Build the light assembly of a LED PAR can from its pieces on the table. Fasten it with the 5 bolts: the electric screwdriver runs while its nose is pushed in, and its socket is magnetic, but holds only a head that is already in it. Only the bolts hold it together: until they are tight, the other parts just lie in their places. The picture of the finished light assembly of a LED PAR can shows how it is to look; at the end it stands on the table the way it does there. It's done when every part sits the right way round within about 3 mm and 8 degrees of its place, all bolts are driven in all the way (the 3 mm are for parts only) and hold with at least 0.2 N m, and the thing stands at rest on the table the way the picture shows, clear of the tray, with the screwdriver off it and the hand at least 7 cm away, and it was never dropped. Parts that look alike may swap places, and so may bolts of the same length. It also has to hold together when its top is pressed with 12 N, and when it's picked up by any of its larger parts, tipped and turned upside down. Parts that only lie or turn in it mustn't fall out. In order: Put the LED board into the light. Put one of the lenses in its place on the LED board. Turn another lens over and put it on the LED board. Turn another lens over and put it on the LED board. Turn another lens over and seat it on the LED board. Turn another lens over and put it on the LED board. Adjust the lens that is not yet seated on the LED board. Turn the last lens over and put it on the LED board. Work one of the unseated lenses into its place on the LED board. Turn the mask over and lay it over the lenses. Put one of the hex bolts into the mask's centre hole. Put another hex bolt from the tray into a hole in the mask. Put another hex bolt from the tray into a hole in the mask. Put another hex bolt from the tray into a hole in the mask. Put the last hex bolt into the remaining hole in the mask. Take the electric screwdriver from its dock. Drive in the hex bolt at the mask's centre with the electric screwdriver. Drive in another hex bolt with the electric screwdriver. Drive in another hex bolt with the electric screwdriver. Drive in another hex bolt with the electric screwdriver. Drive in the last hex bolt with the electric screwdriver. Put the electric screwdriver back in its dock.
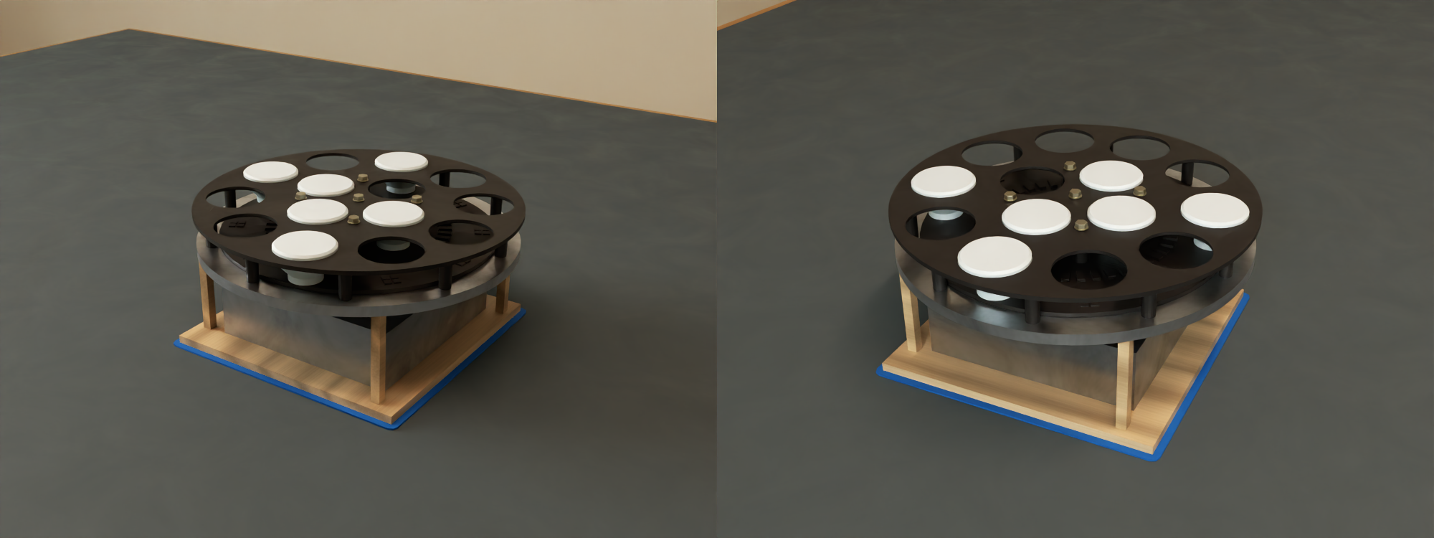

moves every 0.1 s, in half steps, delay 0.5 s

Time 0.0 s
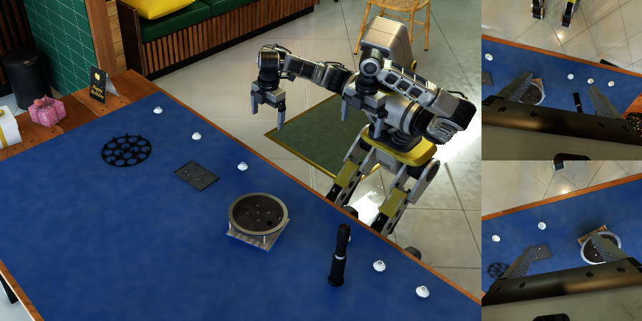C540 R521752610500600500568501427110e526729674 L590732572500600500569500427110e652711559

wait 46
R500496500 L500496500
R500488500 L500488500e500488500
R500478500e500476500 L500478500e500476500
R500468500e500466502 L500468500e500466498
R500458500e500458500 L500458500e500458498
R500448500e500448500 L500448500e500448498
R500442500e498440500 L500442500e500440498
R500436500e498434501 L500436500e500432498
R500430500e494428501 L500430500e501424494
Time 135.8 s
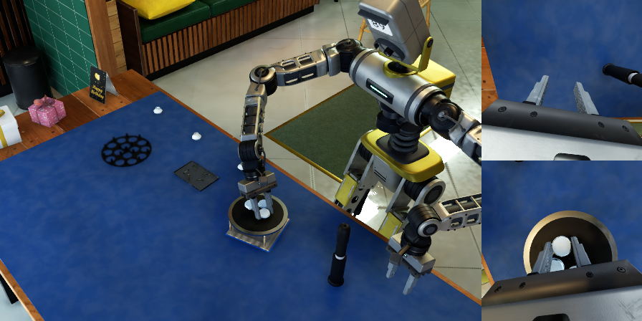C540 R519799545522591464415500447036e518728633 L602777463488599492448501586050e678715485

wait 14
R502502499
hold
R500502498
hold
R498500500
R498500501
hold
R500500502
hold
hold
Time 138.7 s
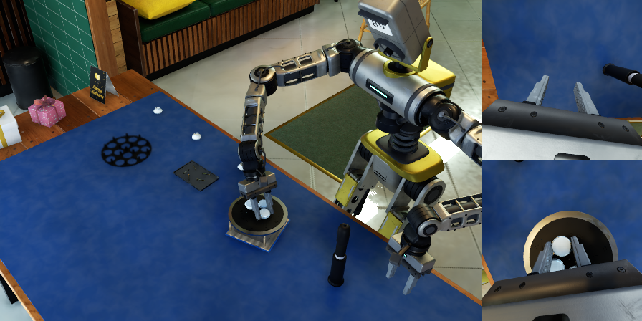C540 R519799545522591464415500447036e518728633 L602777463488599492448501586050e678715485

hold
hold
hold
hold
hold
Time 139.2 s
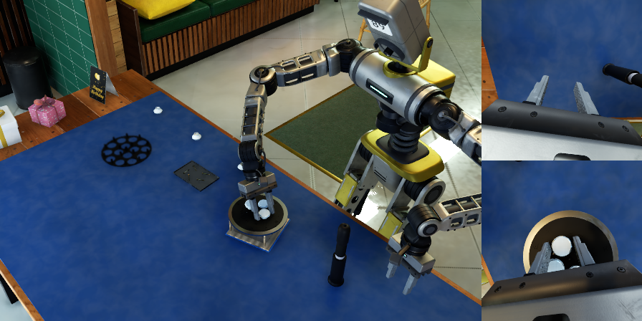C540 R519799545522591464415500447044e518728633 L602777463488599492448501586050e678715485

hold
hold
hold
hold
hold
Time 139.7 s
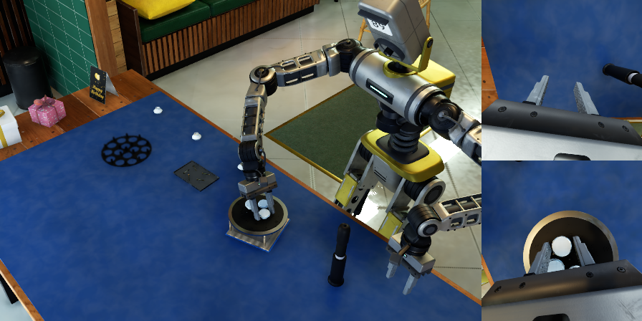C540 R519799545522591464415500447044e518728633 L602777463488599492448501586050e678715485

hold
hold
hold
hold
hold
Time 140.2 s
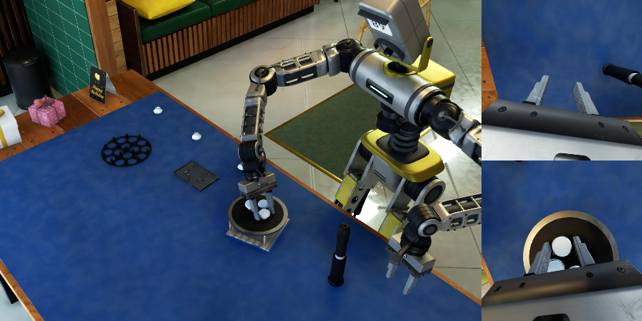C540 R519799545522591464415500447044e518728633 L602777463488599492448501586050e678715485

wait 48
R500498500 L501496502
R500492500 L502486507497500503500
R498484500 L504470509496500507500
R498474500 L507454514493500513500
R500464500 L510436519489500518500
R500454500 L511422523489500520500
R500450500 L511418523488500522500
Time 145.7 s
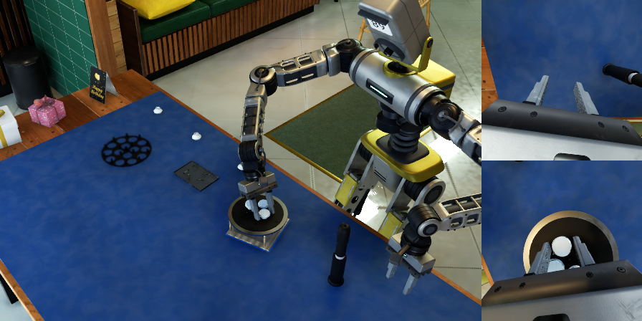C540 R519799545522591464415500447044e518728633 L603777463488599492448501586050e678715485

R500448502 L509426521489500520500
R501456502 L508442518492500515500
R500466500 L505460512495500511500
R500480498 L505478505497500505500
R500490500
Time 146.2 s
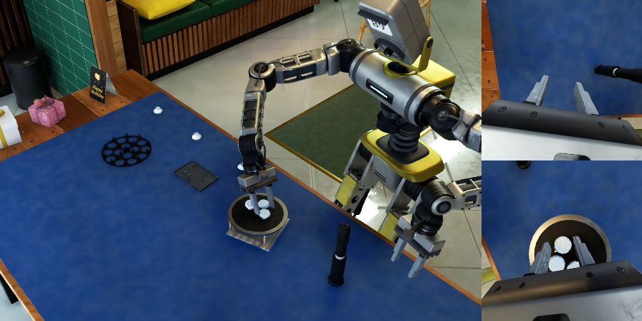C540 R519791545522591464415500447044e517724634 L605763467476596484448501586050e688703491

hold
R500500500
L500500500
hold
L498500501 B498500497
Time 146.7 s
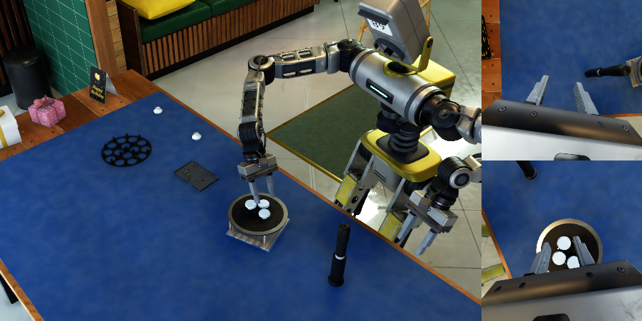C540 R519781545522591464415500447044e516719636 L607749471464591478448501585050e696694500

R496500507500502500500 L489500502500502502500 B492500488
R489500520500504500500 L476500504500506502500 B484500476
R483500535500508500500 L462498511500508500500 B476501463
R481500543500510500500 L453498513500510500500 B469501452
R483500545500510500500 L453500515500510500500 B463502443
R488498542500510500500 L458500519500510500500 B457503435
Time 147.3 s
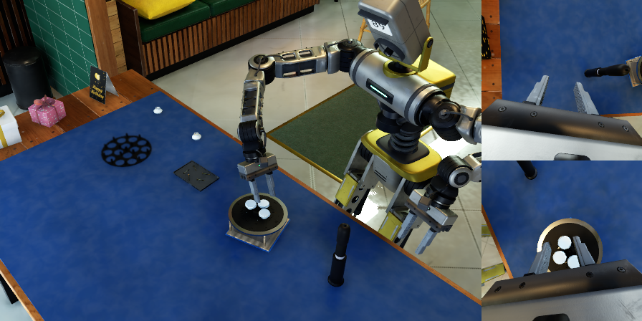C540 R519781546522591464415500447044e516719636 L606749472464591478449501586050e696694500

R491498537500508500500 L465500518500508500500 B453503428
R494498532500508500500 L471500518500506500500 B451503424
R496500526 L477500517500506502500 B450504422
R498500516500504500500 L485500511 B449504422
R502500507 L495500503500502500500 B450504423
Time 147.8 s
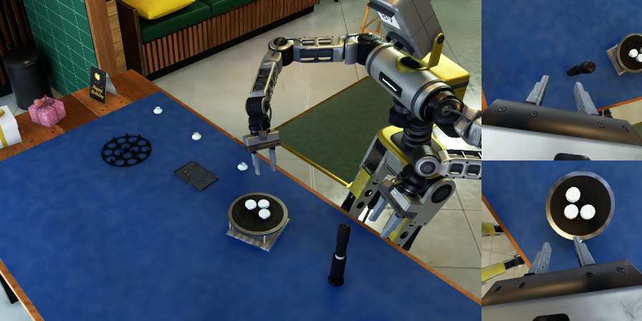C540 R521781582513591460405500469044e534719667 L587749488460591488471500596050e683702491

R502500500502500500500 L500498498 B453503427
R498500491502498500500 L506500491500498500500 B457503432
R495500480500496500500 L510500484500496500500 B461502440
R495500472500494500500 L516502477500494500500e531478499 B467502449
R492500465500492498500e480496472 L522502470500492500500 B474501460
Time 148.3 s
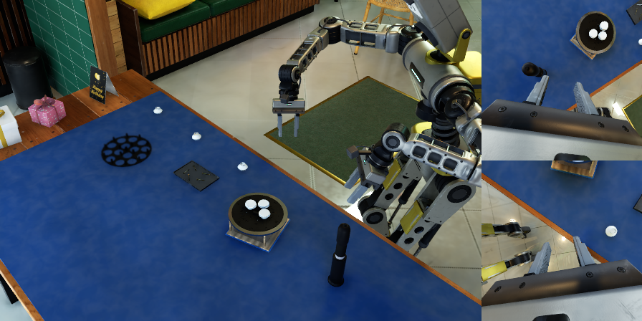C540 R544780630499591458400500503044e582718708 L575749520457590502505500600050e664710488

R489500460500490500500 L523502464500492500500e550464498 B482500471
R486500457500490500500 L526500461500490500500 B490500483
R488504456500490500500 L527500459500490500500 B498500493
R488500458500492500500 L524500461500492500500 B506500496
R492502473500494500500 L516502477500494500500 B515500491
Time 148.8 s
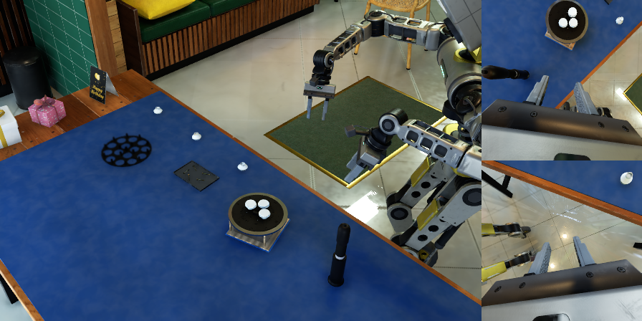C540 R570781653490591459402500522044e626719723 L579749539459591510524501597050e659708492

R496502499500500500500 L500500500500498500500 B524500483
R502502517500504500500 L486502515500504498500 B532499477
R504502524500504500500 L483502519500506498500 B540499471
R505500520500504500500 L485500519500504500500 B548498467
R504500517500506498500 L485500519500504500500 B554498462
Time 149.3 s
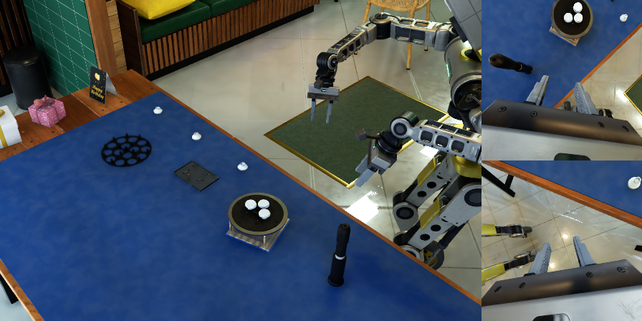C540 R570780648492591459402500519044e630719717 L584749534458590508521501598050e669698493

R504502517 L487502518498504500500 B559498458
R506502516498504500500 L490500516500504500500 B564498455
R507500512 L492500515500504500500 B567497453
R504500509500502500500 L493500513 B570496451
R504500509500502500500 L496500509500502500500 B571496450
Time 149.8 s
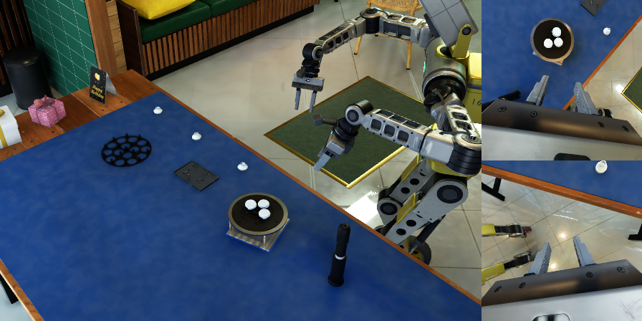C540 R555780669486591461405499531044e623719729 L553749554459590514533500594050e637700500

R502500507500502500500 L497500505 B571497450
B570497451
R500500498 B568497452
R499500498 L502498499 B565497455
R497500495500498500500 L503498495 B560498458
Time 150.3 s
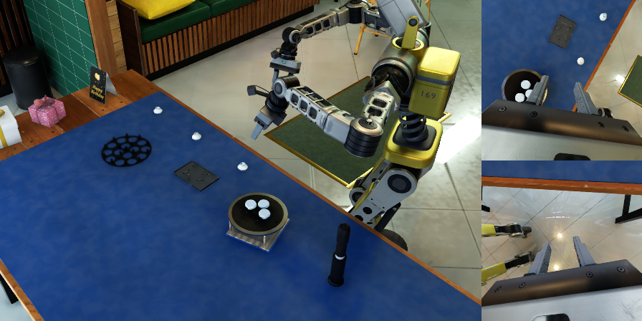C540 R534780705479591464413500550044e612719750 L509749593464591522552500586050e579704522

R494500492 L505498489500498502500 B555498461
R492500490500498500500 L504500484 B549498465
R492498490500496500500 L504498484500496500500 B542499471
R491498487500496500500 L505498481500496500500 B534499476
R487498485500496500500 L504500476502494500500 B525500482
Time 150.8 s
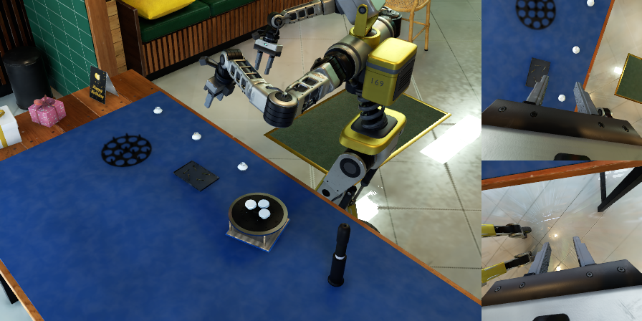C540 R517781742473591468424500565044e602718773 L472749636468591528566500575050e528704554

R487500485500494500500 L504500474502494500500 B517500488
R485500484502494500500 L504498474500494500500 B508500494
R483500484502494500500 L505498472500496500500 B502500500
R483498484500494500500 L505498470500494500500 B500500507
R482498479500494500500 L503500470500494500500 B501500513
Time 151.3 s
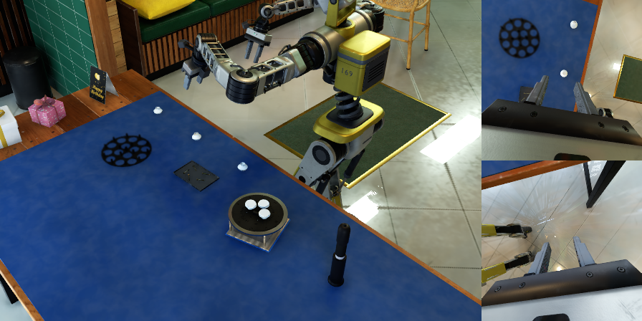C540 R507781764470591470429500571044e595719788 L454749663470591530572501569050e501701579

R480500481500494500500 L500502473500494500500 B502500520
R480502483500494500500 L502502474500494500500 B503500526
R482500481500494500500 L505500470500494500500 B504500532
R484500482 L507500473500494500500 B504500537
R486500480500496500500 L506500475500494500500 B504500543
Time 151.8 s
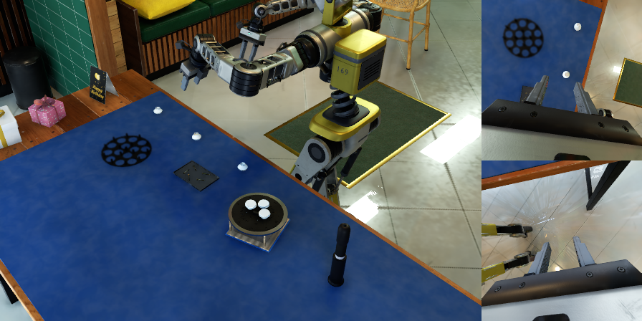C540 R501780762472591469426500567044e588719789 L453749658468590529568501573050e503695580

R486500480500494500500 L506500475 B505500549
R486498480500494500500 L508500475500496500500 B505500555
R486500480500494500500 L508500477500494500500 B506501559
R490500481 L510500478500494500500 B506501563
R492500482500496502500 L509500480 B506500567
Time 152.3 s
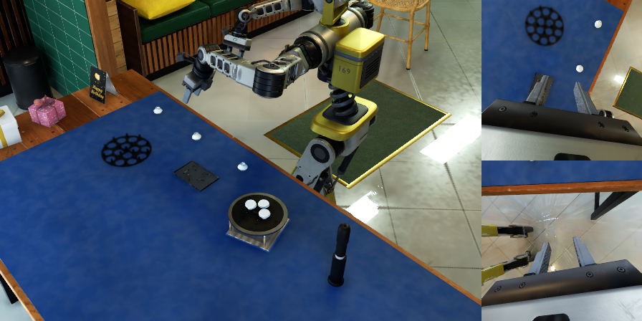C540 R485781748478591465416500554044e569720786 L456749637464590523555501583050e520691571

R494500484500496502500 L510500484500496500500 B506500572
R495498486500496500500 L512498486500496500500 B507501575
R496500484500496500500 L510500486500496498500 B508501578
R498500485 L509502488500496498500 B508500581
R498500489500498500500 L511500490 B507500583
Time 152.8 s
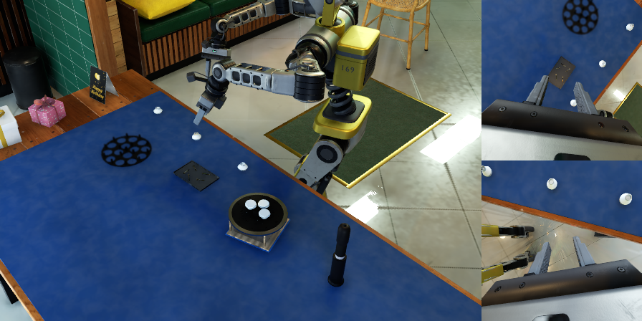C540 R467781720488591460405501530044e540721777 L467749605459590513532501595050e547689561

R500500492 L510500494500498500500 B507501585
R502500490502498500500 L506500493500498500500 B508501586
R500500492 L505500495 B509501587
B508500587
L502500500 B508500586
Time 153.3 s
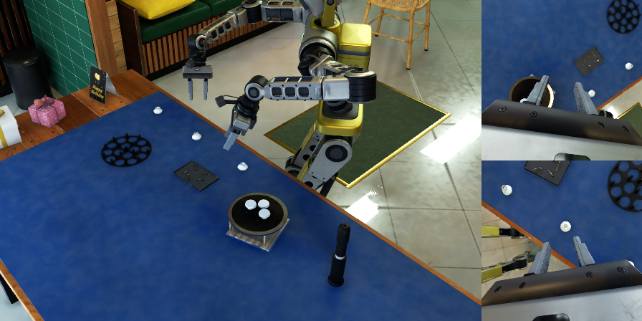C540 R456781681501591458400500498044e509721758 L492749573458591500500500600050e581687558

B508501586
B508501585
L498500500 B508501584
R499500504 L496500501 B507500581
R496500507 L492500500 B507500579
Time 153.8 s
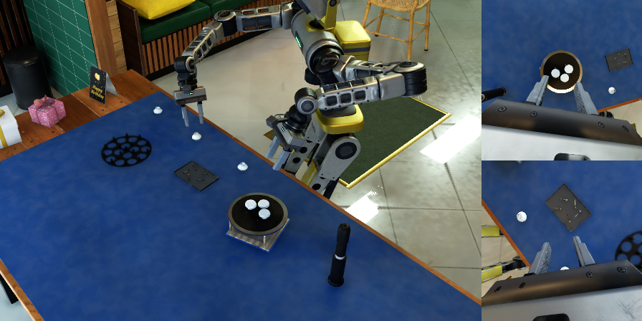C540 R457781640515591461406500466044e483721728 L527749549460591486467500595050e616687565

R494500509498502500500 L490500500500502500500 B507501576
R494500509 L489500502 B507501573
R494500509500504500500 L487500501500504500500 B506500569
R491500510500504500500 L485500501 B506500565
R488500514500504500500 L484500498500504500500 B506500561
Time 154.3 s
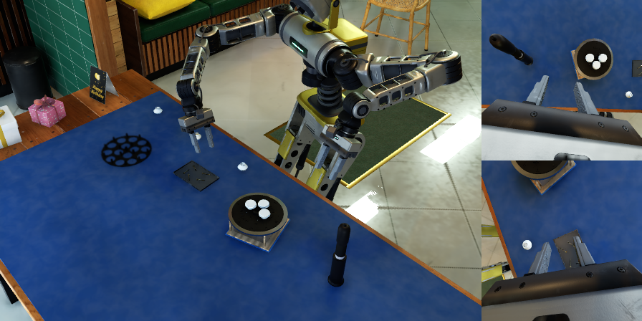C540 R470781604526591468421500438044e468721695 L564749539466591474440500580050e645687581

R487500511500504500500 L483500496500504500500 B505500556
R487500511500504500500e490490514 L481500495500504498500 B505500551
R485500513500504500500 L478500497500504498500 B504501545
R483500512500504500500 L477500494500506500500 B504501540
R482502514500506500500 L477500492 B503500534
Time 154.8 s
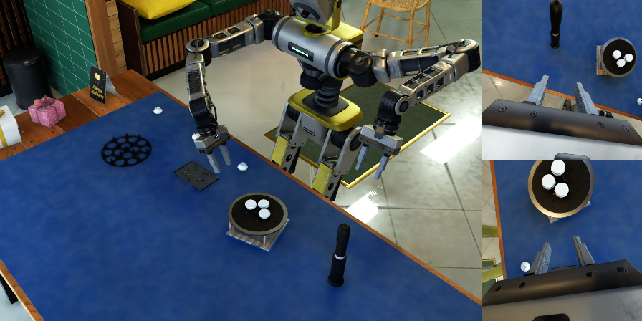C540 R487780580533591474438500422044e461721668 L594749539473590467423500564050e664688598

R480500514500506500500 L477498494500504500500 B503500528
R478500515500506500500 L473500493500506500500 B502500521
R480500514500506500500 L473500491498506500500 B501500515
R480500514500506500500 L473502491500506500500 B501500509
R478500513500504500500 L475500494500506500500
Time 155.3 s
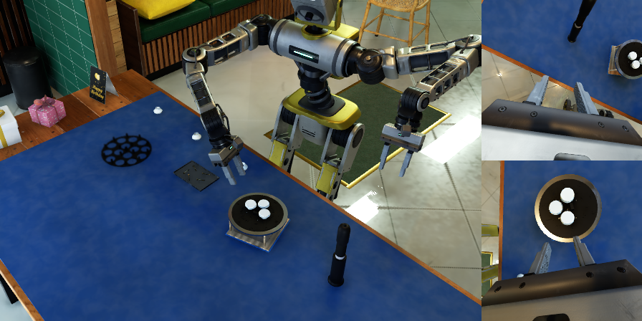C540 R499781568536591479449500414044e460720649 L610749541478591464415500553050e673689609

R481500512500504500500 L477500492500506500500
R485500511500504500500 L481500493
L488500497
R498500501
hold
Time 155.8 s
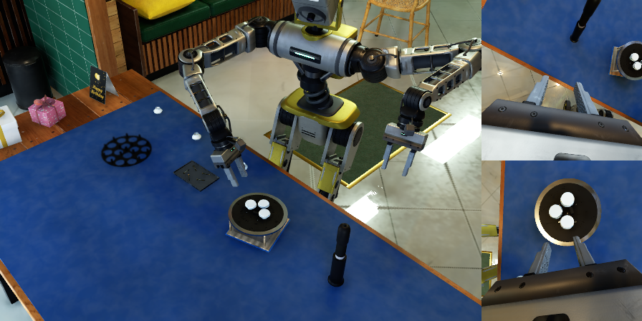C540 R499780566536591479449500414044e457719645 L611749541478591464415500552050e676692609

hold
R500500502
hold
L498500500500502500500
L500500500500500500500
hold
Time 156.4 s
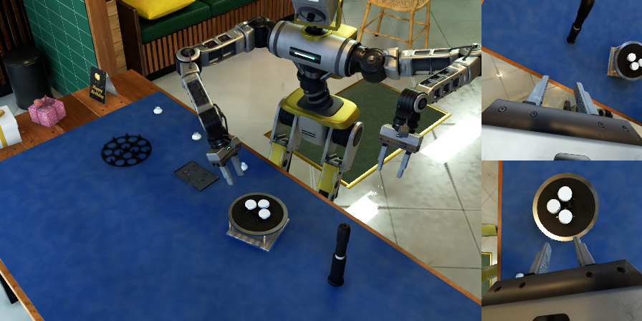C540 R496781568535591478447500415044e455719648 L607749539477591464416500554050e675694604

R501502504
R501504513504504501500
R501512529508510502500
R501522548511518505500
R503532565515524508510
R506536578518528509500
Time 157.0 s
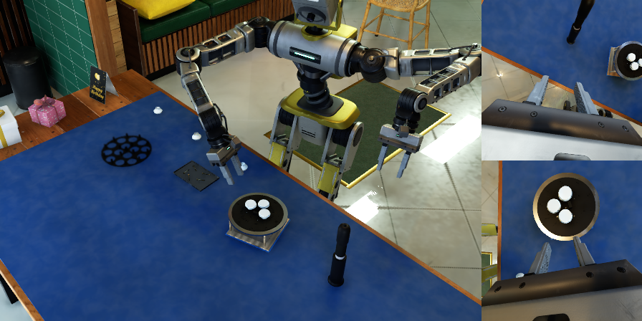C540 R496781568535591478447500415044e454719648 L607749539477591464416500554050e675694604

R506540586520532511500
R505542590520534511500
R506540592518534511500
R506540594518536513500
R504540594517536514500
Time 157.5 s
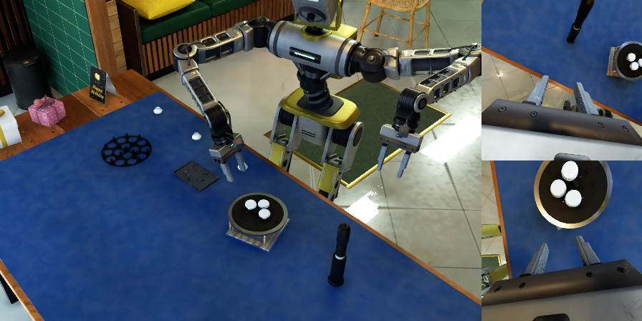C540 R497786580529594482435505424054e451718653 L607749539477591464416500554050e675694604

R504540592515536514500
R506540586513534514500e495512511
R506540578511530513500 Le500500500
R507532564510524511500
R506518545507518506500
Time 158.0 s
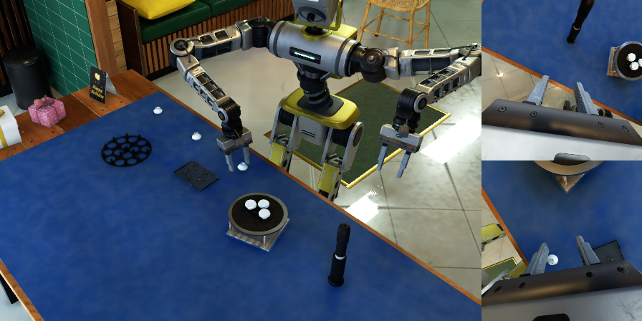C540 R498797604514599491414507449054e447717660 L607749539477591464416500554050e675694604

R504510528505510503500
R501502513501504502500
hold
R500500500
hold
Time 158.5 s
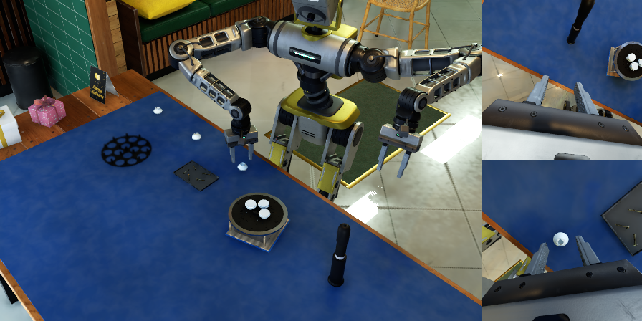C540 R500806625501600499403501474054e446720664 L607749539477591464416500554050e675694604

hold
hold
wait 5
R500502500
R500506498
R500512498
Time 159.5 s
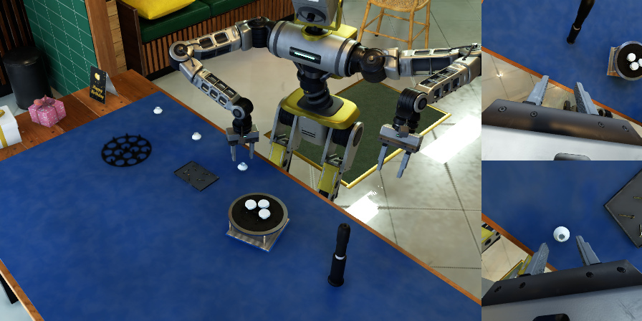C540 R500807627500600500403500477054e446721664 L607749539477591464416500554050e675694604

R500522498
R500528498500500500492
R501530496
R501530496
R500526498
R500518500
R500510500
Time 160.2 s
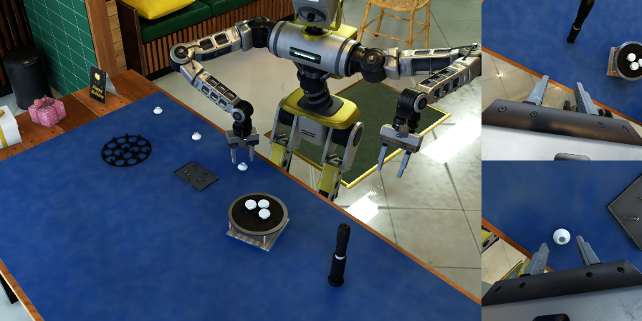C540 R500810627500600500403500477052e447723663 L607749539477591464416500554050e675694604

R500504498
R500502498
hold
R500500500500500500487
hold
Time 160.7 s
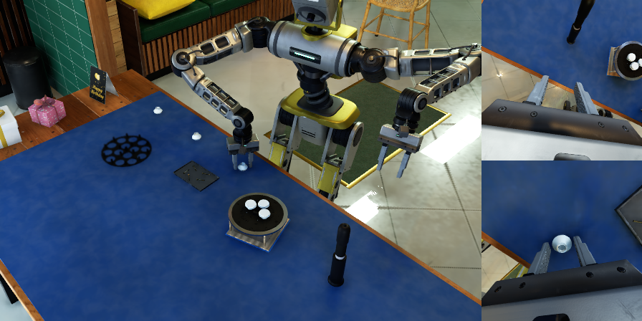C540 R500817626500600500403500477046e448727662 L607749539477591464416500554050e675694604

hold
hold
hold
hold
hold
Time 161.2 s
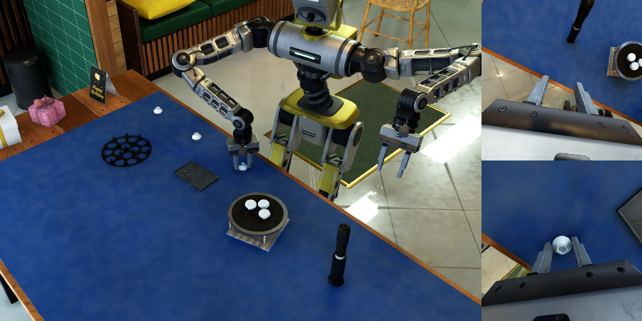C540 R500817626500600500403500477036e448728662 L607749539477591464416500554050e675694604

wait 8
R500496500 L491500502502504500500
R500492500 L480500505505510503504
R500484500 L462500513508520508500
R500474502 L444498519513530514500
R499466498500502498500 L424498523516540518500
R499462494497504495500 L411500526517544523500
R504458484493506488500 L407502527516546527500
R506452475489510479500 L407500529513546530500
R506450460483516469500 L406498530510546533500
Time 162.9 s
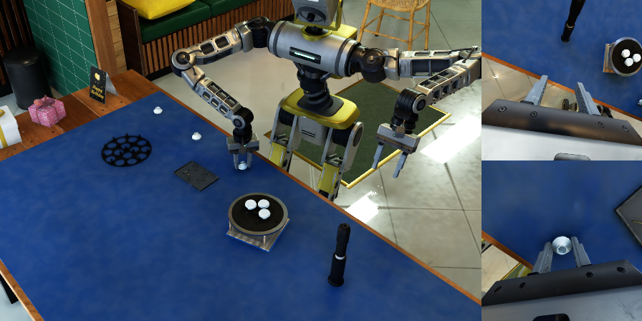C540 R500815626500600500403500477036e448727662 L603749541472591469420496560054e675696602

R504448450479520460500e482484555 L408496531507544537500
R506448444478520455500 L408494529505542538500e463548456
R508446442478520454500 L409494527505540540500
R508446444480520454500 L409494525502536544500
R505446446483520453500 L413496528501534546500
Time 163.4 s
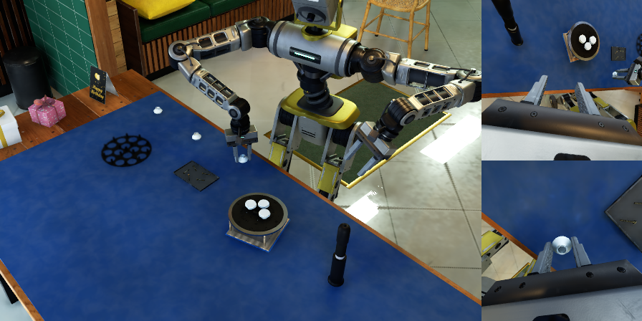C540 R501805623508600495402507482036e445722668 L580749548447585499453472584054e669708588

R505440448483518451500 L413492528500530549500
R504438451484518449500 L411492528498528551500
R504438451486516449500 L409492525497524553500
R504440450488514448500 L410488521497520555500
R506440450488512448500 L413488520495516554500
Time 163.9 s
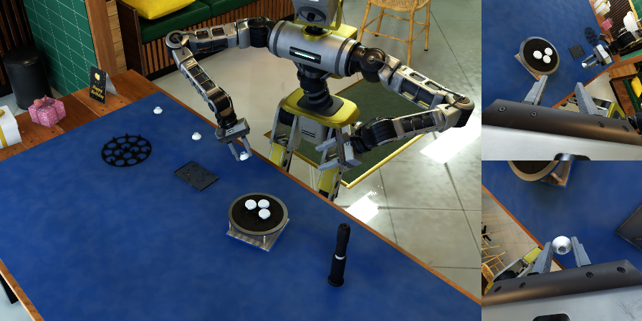C540 R503791609543586472410543495036e442720681 L555748555425560527501460591054e659722576

R504438451489510446500 L415486520495512554500
R502436451489508446500 L422488522495508552500
R504436451489506446500 L433490521496506549500
R503434453491504446500 L449492516497502538500
R501430453491502444500 L466494512498500526500
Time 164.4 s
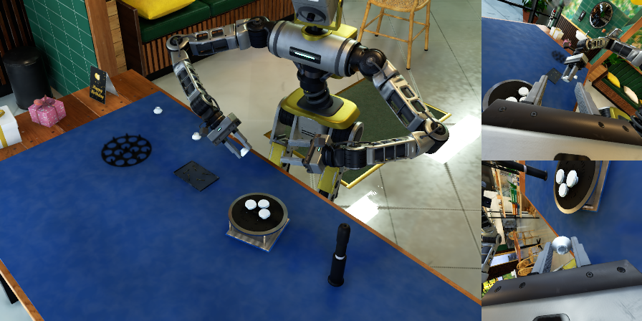C540 R504775595570554454438579499036e442728686 L531746562415522547541471587054e641742570

R498436456492500449500 L482498506499500512500
R497448460492500457500 L493500502501500504500
R499462471494500468500 L500500500
R500476484497498479500
R499486494499498487500
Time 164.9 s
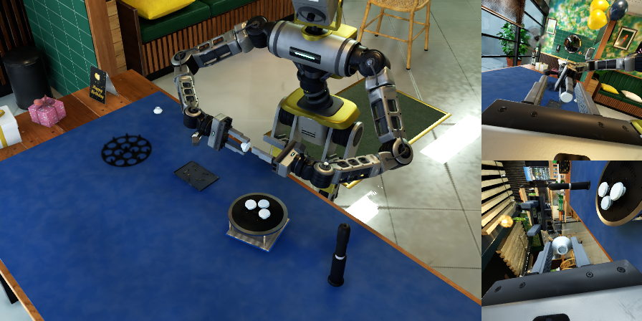C540 R505758582583511446483598493036e447742682 L512743568417486554555497583054e620760574

hold
hold
hold
hold
hold
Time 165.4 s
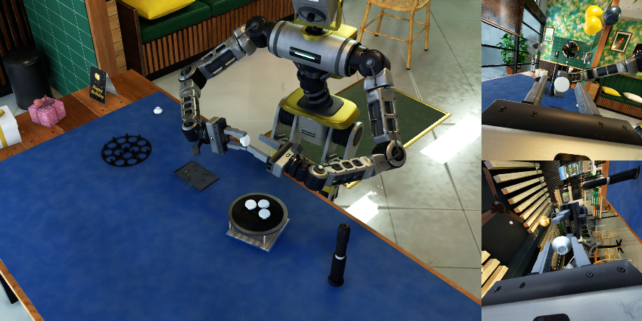C540 R504745573582478447518598487036e454751674 L510743569418481554555500583054e617762575

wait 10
L497500503
L492502508
L485504513
L477506517500500500492
L474506520
L474506522
L479506518
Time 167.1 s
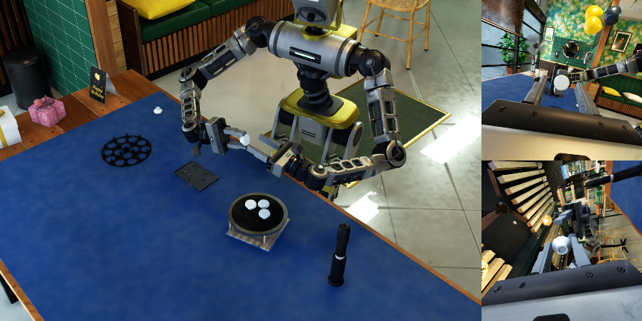C540 R504745573581476447520597487036e454751674 L510743569418481554555500584054e617762575

L486506513
L492504506
L495502505
hold
hold
